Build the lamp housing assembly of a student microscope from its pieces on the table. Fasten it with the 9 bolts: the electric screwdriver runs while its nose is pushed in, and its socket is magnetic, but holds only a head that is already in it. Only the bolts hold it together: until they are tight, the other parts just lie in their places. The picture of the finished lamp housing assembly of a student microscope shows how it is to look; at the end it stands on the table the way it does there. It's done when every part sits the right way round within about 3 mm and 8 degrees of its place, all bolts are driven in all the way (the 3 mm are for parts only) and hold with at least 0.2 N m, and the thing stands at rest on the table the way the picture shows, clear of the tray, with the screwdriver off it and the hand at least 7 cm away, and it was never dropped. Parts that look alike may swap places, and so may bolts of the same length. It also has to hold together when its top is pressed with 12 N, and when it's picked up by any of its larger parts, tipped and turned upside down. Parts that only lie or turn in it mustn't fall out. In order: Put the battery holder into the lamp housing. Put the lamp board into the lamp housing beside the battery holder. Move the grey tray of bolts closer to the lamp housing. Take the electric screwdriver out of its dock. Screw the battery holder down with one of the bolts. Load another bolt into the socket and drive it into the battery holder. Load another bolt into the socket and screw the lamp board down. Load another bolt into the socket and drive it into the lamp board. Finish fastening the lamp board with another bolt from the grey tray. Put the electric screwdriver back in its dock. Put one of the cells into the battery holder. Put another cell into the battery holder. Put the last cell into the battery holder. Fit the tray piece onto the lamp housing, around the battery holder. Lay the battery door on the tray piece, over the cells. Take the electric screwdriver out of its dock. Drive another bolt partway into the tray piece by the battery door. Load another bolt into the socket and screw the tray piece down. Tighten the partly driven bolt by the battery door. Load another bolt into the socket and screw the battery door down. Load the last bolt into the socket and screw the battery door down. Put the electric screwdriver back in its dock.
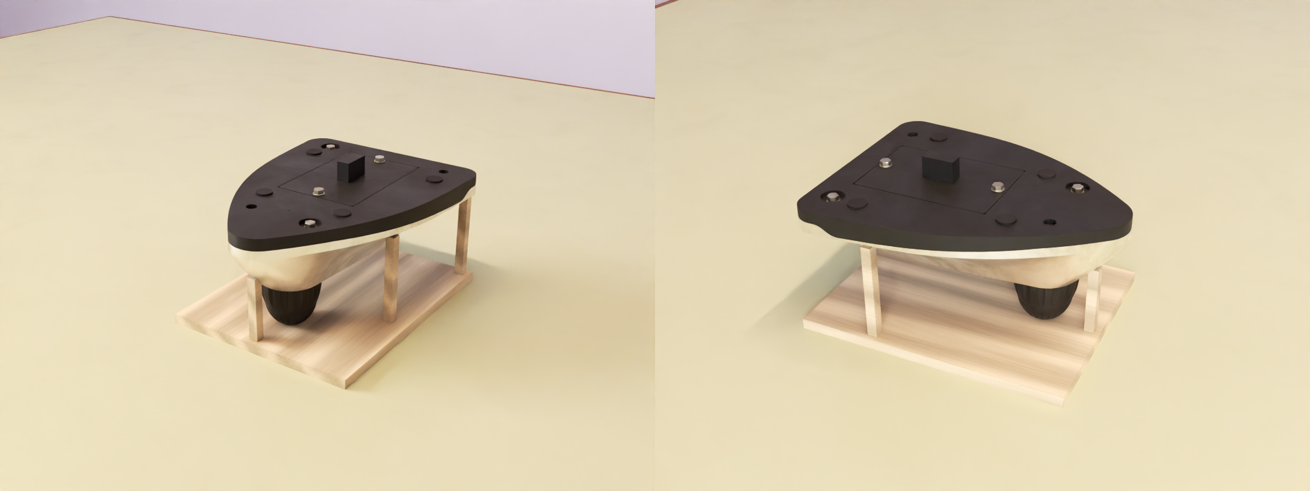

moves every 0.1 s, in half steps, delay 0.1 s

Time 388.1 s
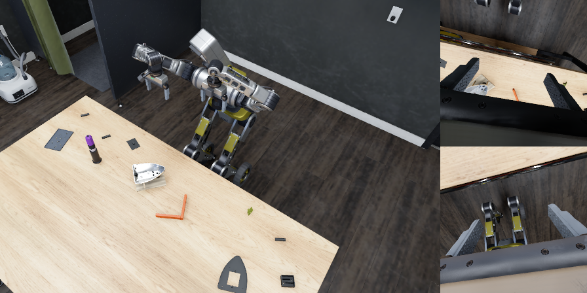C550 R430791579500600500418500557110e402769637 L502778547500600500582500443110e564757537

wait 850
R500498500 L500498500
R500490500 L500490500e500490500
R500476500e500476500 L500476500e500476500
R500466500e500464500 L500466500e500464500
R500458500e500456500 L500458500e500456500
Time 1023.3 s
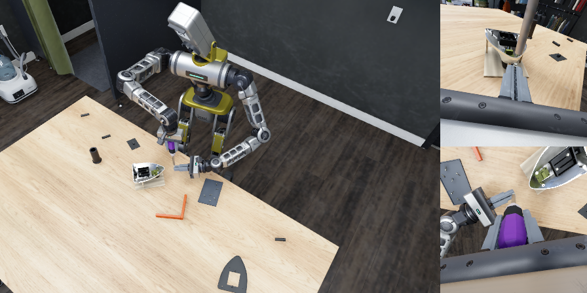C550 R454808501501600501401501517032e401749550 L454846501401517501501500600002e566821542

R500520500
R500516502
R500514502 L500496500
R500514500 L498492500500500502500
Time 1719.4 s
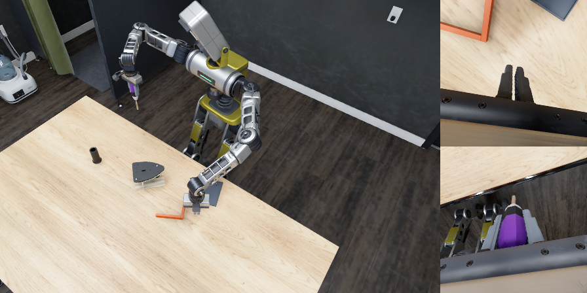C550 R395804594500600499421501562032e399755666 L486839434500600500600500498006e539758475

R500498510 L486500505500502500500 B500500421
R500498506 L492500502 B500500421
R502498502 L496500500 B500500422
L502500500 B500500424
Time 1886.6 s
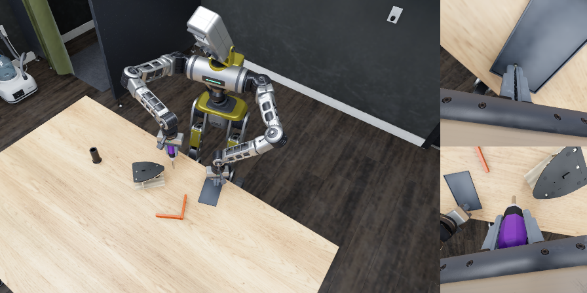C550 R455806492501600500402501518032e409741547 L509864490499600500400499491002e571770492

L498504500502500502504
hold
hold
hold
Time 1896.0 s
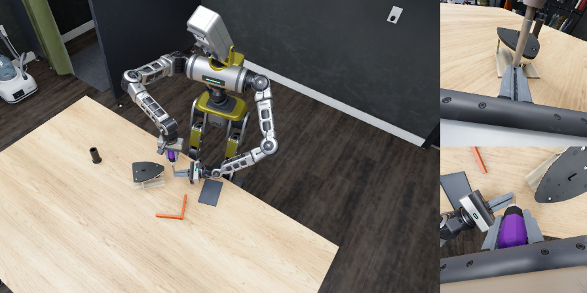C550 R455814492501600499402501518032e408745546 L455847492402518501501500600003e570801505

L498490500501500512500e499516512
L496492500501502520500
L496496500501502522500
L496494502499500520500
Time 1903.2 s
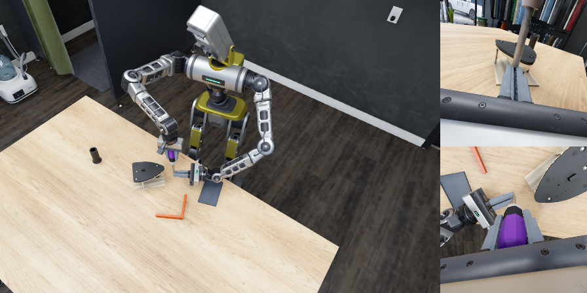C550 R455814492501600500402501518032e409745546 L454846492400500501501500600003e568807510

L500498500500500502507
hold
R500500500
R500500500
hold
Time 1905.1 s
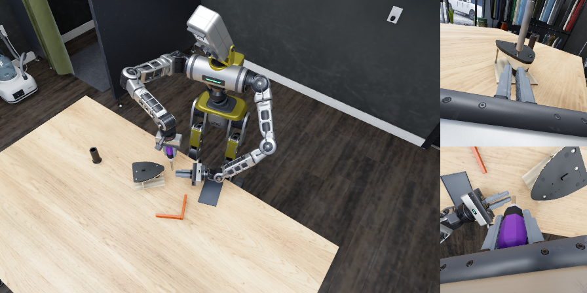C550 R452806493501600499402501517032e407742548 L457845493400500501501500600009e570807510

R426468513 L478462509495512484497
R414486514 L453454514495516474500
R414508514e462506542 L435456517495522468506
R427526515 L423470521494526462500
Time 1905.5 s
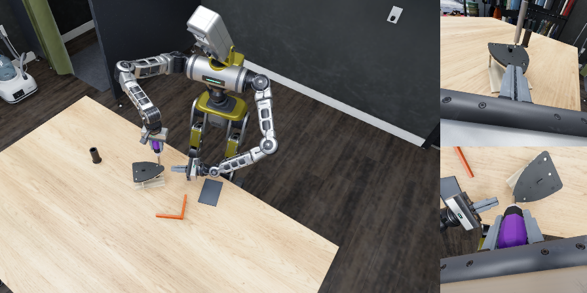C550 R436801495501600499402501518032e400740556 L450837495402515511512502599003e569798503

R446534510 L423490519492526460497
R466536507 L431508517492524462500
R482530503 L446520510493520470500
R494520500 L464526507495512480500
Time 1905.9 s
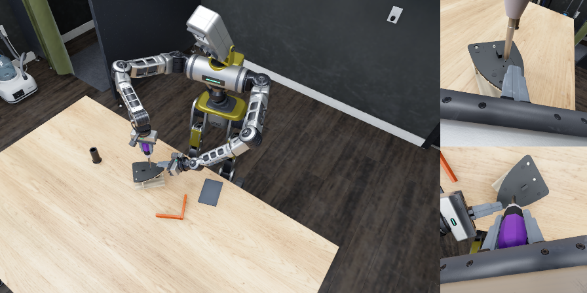C550 R425809497501600499402501518032e394744562 L434836499414542528531501595000e544774494

R500512500 L480526507498506490500
R502506500 L492520504
L498516502
R500500500 L500508500500500500500
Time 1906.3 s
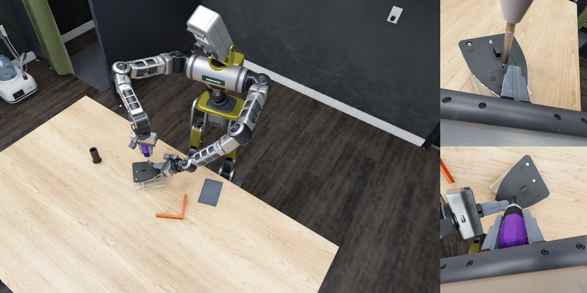C550 R425812497501600499402501518032e394745562 L430841500418549531535500594000e532771496

L500504502
hold
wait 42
R500500500
hold
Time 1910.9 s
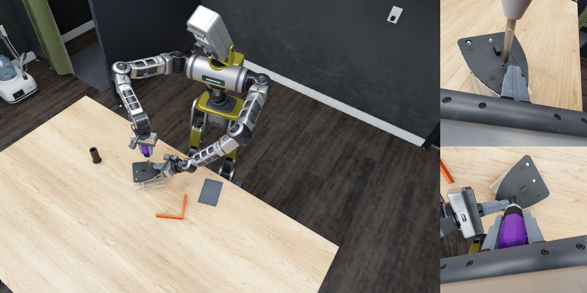C550 R424812497501600499402501518032e394746562 L430842500418549531535500594000e532772497

R500502500
hold
R500500500
R500500500
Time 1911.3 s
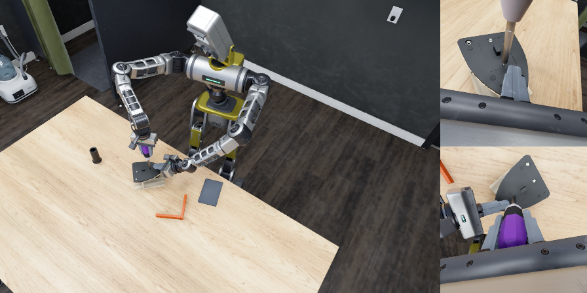C550 R424813497501600499402501518032e394746562 L430842500418549531535500594000e532772497

R500502498
R500504498
R500502500
hold
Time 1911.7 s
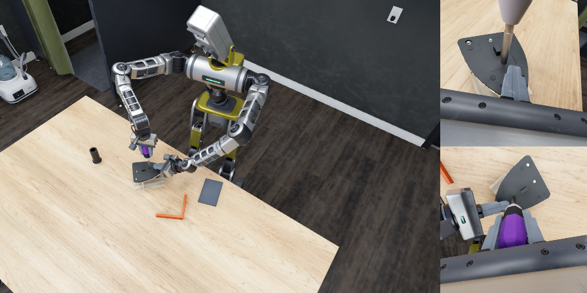C550 R424814497501600499402501518032e394746561 L430842500418549531535500594000e532772497

hold
R500498500
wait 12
R500500502
hold
R498502500
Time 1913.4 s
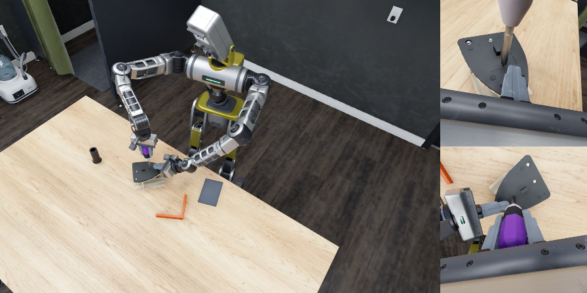C550 R424814497501600499402501518032e394747561 L430842500418549531535500594000e532772497

hold
R500500500
R500500500
R500502500
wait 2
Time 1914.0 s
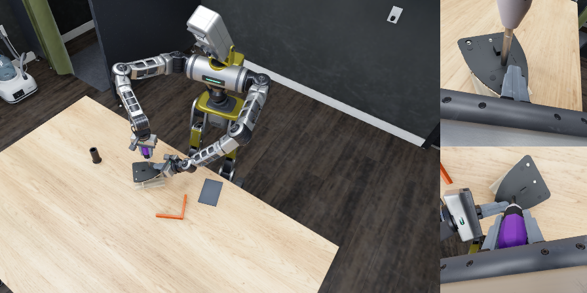C550 R424815497501600499402501518032e394747561 L430842500418549531535500594000e532772497

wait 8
R500502500
hold
hold
hold
hold
hold
hold
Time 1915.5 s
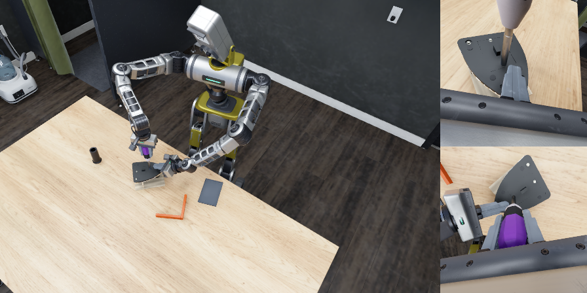C550 R424815497501600499402501518032e394747561 L430842500418549531535500594000e532772497

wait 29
R500504500
R500508500
R500510500
R500512500
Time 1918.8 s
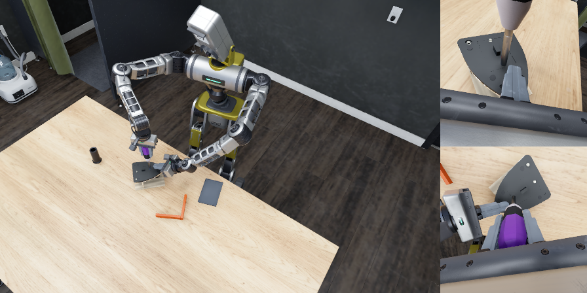C550 R424815497501600499402501518032e394747561 L430842500418549531535500594000e532772497

hold
R500510500
hold
hold
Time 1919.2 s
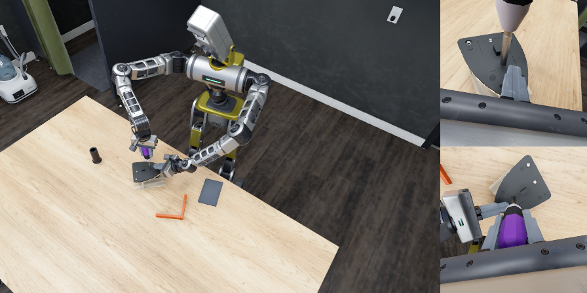C550 R424816497501600499402501518032e394747561 L430842500418549531535500594000e532772497

hold
hold
hold
R500510500
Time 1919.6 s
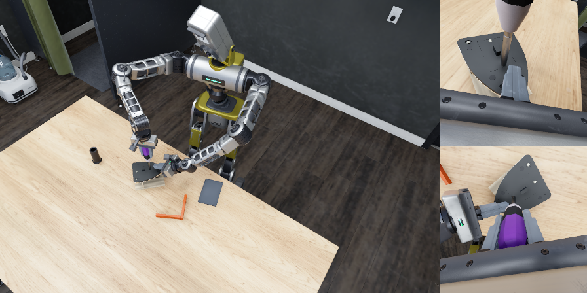C550 R424816497501600500402501518032e394747561 L430842500418549531535500594000e532772497

hold
hold
hold
hold
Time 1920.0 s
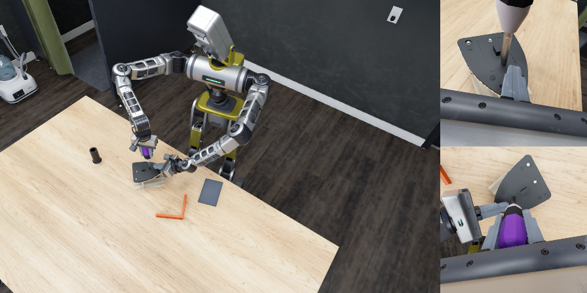C550 R424816497500600499402501518032e394748561 L430842500418549531535500594000e532772497

hold
hold
R500510500
hold
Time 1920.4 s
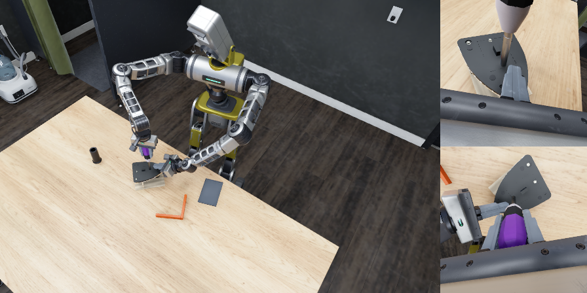C550 R424816497501600500402501518032e394748561 L430842500418549531535500594000e532772497

hold
hold
hold
hold
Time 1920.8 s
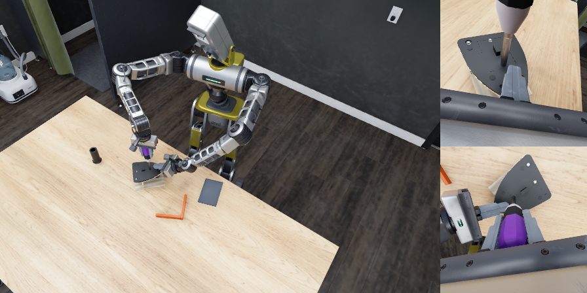C550 R424816497501600499402501518032e394748561 L430842500418549531535500594000e532772497

hold
hold
hold
hold
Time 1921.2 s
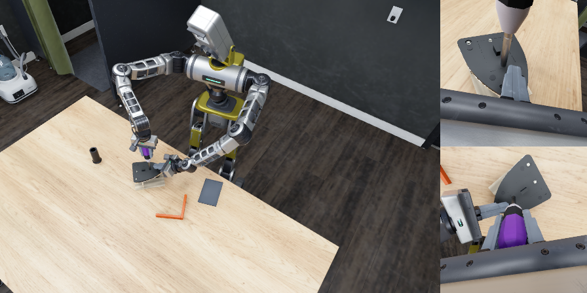C550 R424816497501600499402501518032e394748561 L430842500418549531535500594000e532772497

hold
hold
hold
hold
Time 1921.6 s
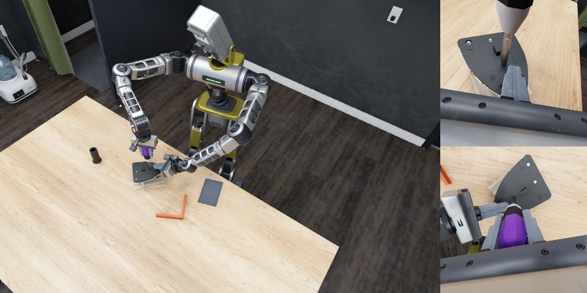C550 R424816497501600499402501518032e394748561 L430842500418549531535500594000e532772497

hold
hold
hold
R500508500
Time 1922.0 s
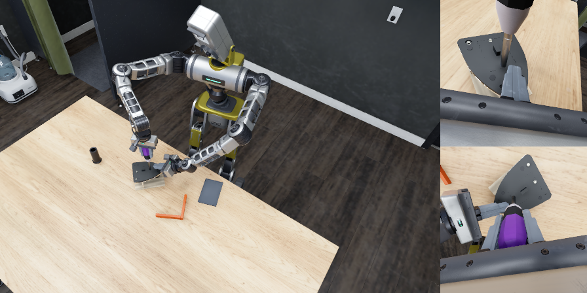C550 R424816497501600499402501518032e394748561 L430842500418549531535500594000e532772497

hold
R500510500
hold
hold
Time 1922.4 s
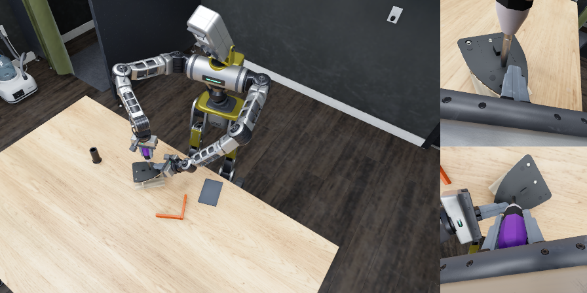C550 R424817497501600499402501518032e394748561 L430842500418549531535500594000e532772497

hold
hold
R498508500
hold
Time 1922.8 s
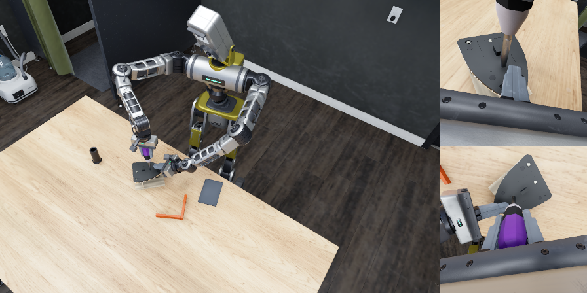C550 R424817497501600499402501517032e394748561 L430842500418549531535500594000e532772497

hold
hold
hold
hold
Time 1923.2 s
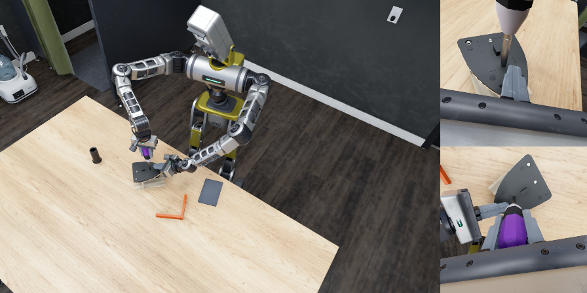C550 R424817497501600499402501517032e394748561 L430842500418549531535500594000e532772497

hold
hold
hold
hold
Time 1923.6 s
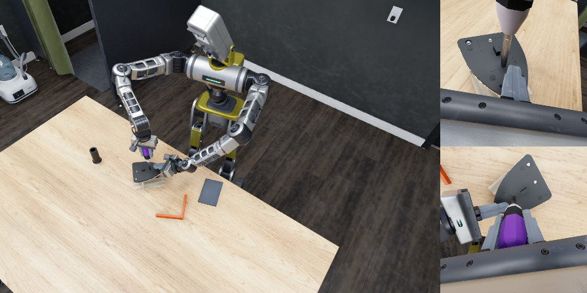C550 R424817497501600499402501518032e394748561 L430842500418549531535500594000e532772497

hold
hold
hold
hold
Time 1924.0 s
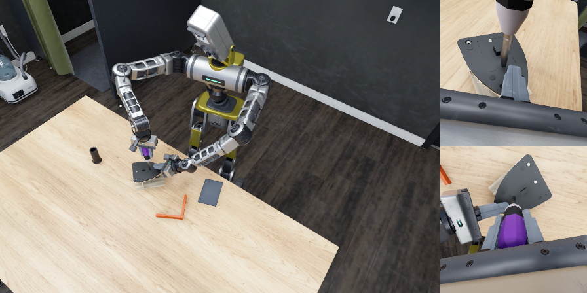C550 R424817497501600499402501518032e394748561 L430842500418549531535500594000e532772497

hold
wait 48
L500502498
hold
R500506500 L502506496
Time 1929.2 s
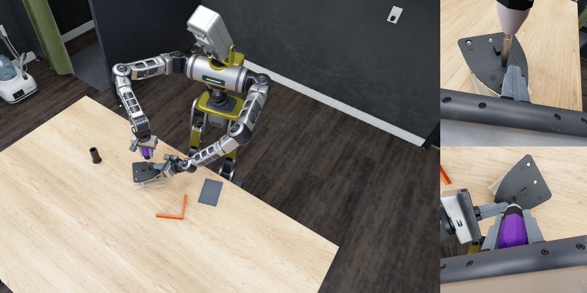C550 R424817497501600499402501518032e394748561 L430842500418549531535500594000e532772497

L502508496
R500504500 L500510496
R500502500 L500508498
R500500500 L500508500
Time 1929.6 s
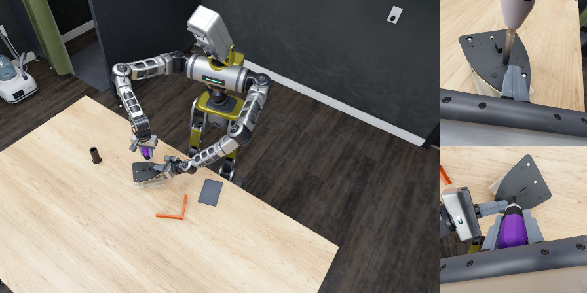C550 R424816497501600499402501518032e394748561 L431843499418549531535500594000e532774497

R500500500
R500498500 L500510500
R500496500e502492500
R500490500
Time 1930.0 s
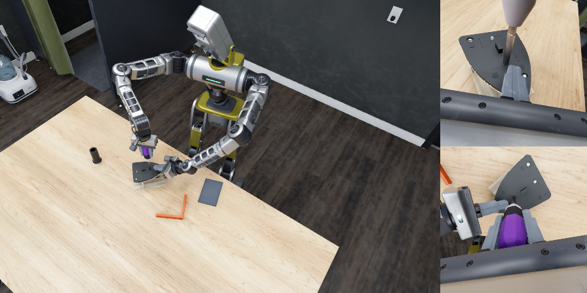C550 R424816497501600499402501518032e394748561 L430843499418548531535500594000e532774497

R500484500
R498476500
R498476498500498500500
R492472500500494500500 L502508502
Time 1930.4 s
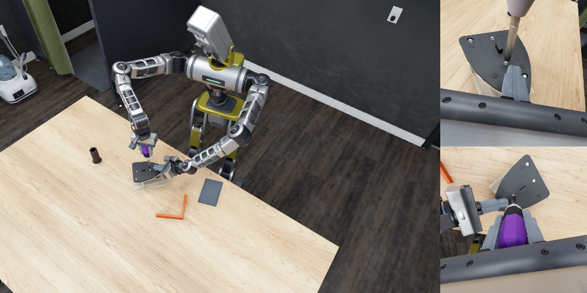C550 R424813497501600499402501518032e394746562 L430843499418548531535500594000e532774497

R482460505500490500500 L504504500
R466446511500482500500 L506498500
R453436516500472500500 L508486500
R441434520500464500500e484478539 L512472498500500498500
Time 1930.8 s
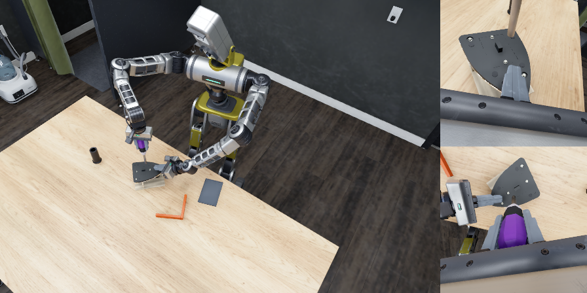C550 R420805498501600499400501509032e392743565 L431843499418548531535500594000e532774497

R429440527500458500500 L522464495498500496500
R419450529500452500500 L540464494498500492500e525440485
R413462532500448500500 L560468493495500486500
R411472532500446500500 L578472493493500482500
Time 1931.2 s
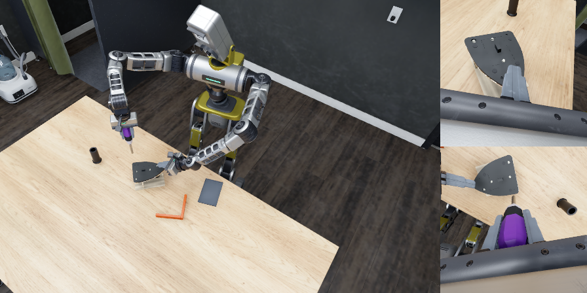C550 R405792504501600499403501477032e388740574 L436836498420551530535500594000e537764494

R409482534500446502500 L594474492491502476500
R409488534500444502500 L602472488491502474500
R407496536500442500500 L604472488491500474500e533398517
R407506534500444500500e493512524 L604474490491500474500e533406523
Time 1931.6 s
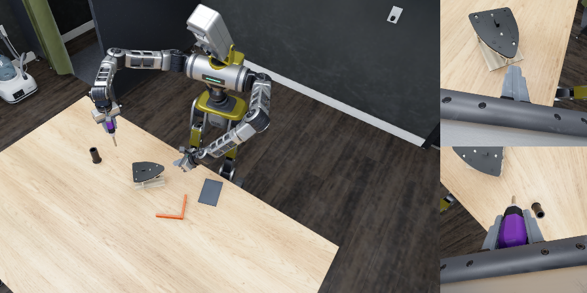C550 R384787511501600499420500440032e384741583 L456830496429566527535500594000e547745492

R409514532500446502500 L602474492491502472500e553430520
R415524530500448502500 L604474492491502472500e571452515
R421542527500450500500 L608476489491500472500e581464517
R427550525500456500500 L608474487491500474500e585470518
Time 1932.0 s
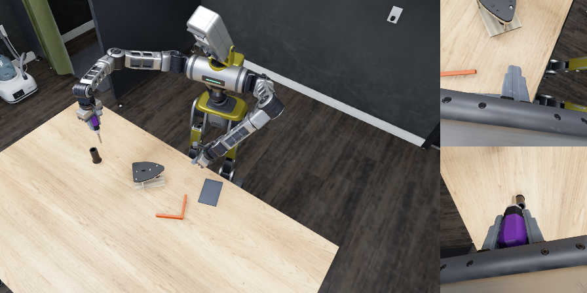C550 R362792519501600500455500410032e383745587 L482823494446581521535500594000e559729497

R439552523500464502500 L608474489491500472500e587480522
R455546516498470502500 L608476489491500472500e585488526
R470534509500480502500 L608476487489500472500e583494531
R484520505500490500500 L608472487489502472500e582498535
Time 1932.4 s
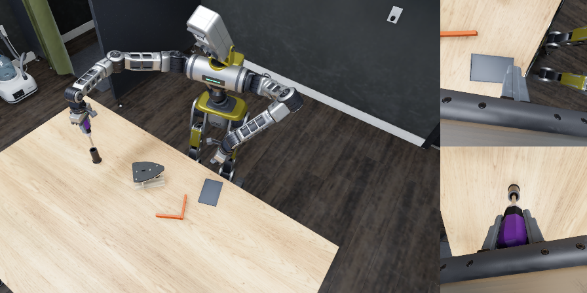C550 R349803523501600500480500402032e382749588 L505817492462592514535500594000e578724502

R494506502 L608470487491500472500e578506537
L608470487491500470500e576512539
L610470487491500470500e574520541
L606472490491500472500e570528541
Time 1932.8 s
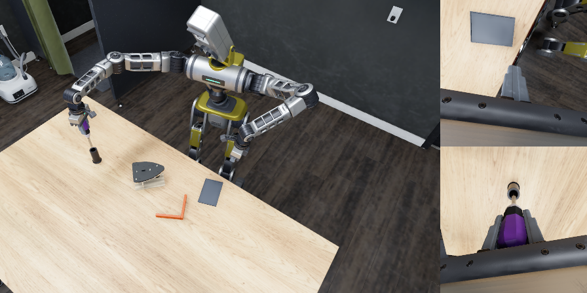C550 R348805523501600500482500402032e382750587 L529811490482598507535500594000e597725510

L596474492491500476500e564536535
L580476493493500478500e551540528
L558484494495500484500e533536519
R500500500 L534492495498500490500
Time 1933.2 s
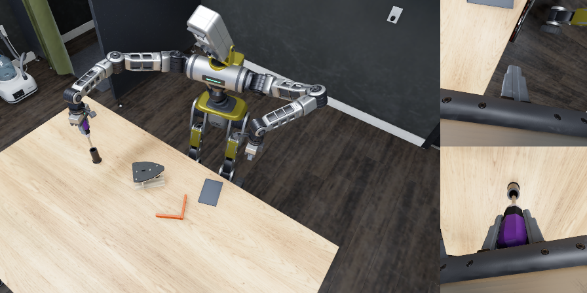C550 R348805523501600500482500402032e382750587 L548805489497600502535500594000e611733519

L516496495498500494500
L506498498
hold
hold
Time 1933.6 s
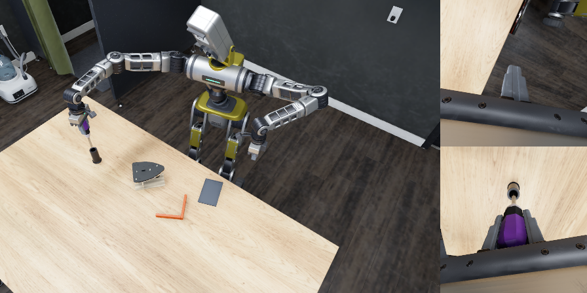C550 R348805523501600500482500402032e382750587 L551804488500600500535500594000e613736520

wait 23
R502504500
R502512500
R500526502
R500540502
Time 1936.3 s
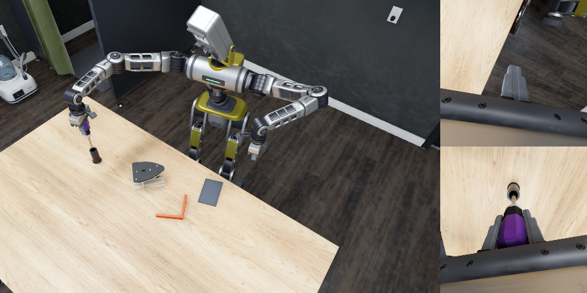C550 R348806523501600500482500402032e382751587 L551804488500600500535500594000e613735520

R502552500
R502560500
R500562500
R500560502
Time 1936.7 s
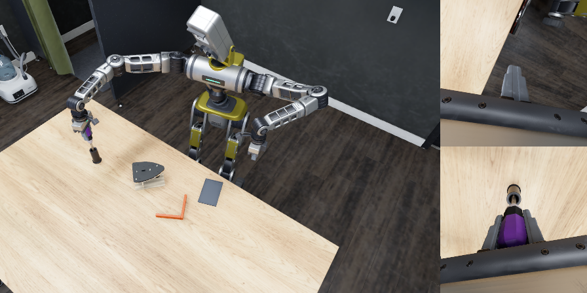C550 R348818523501600500482500402032e381755587 L551804488500600500535500594000e613735520

R500552500
R500540500
R502528500e502504494
R502518500 Le502508498
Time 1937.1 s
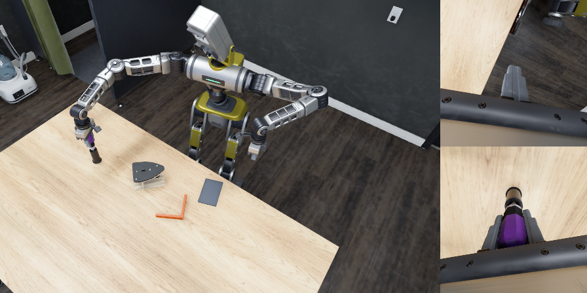C550 R348830524501600500482500402032e382760586 L551804488500600500535500594000e613735520

R500510500
R500506500
R502502500
hold
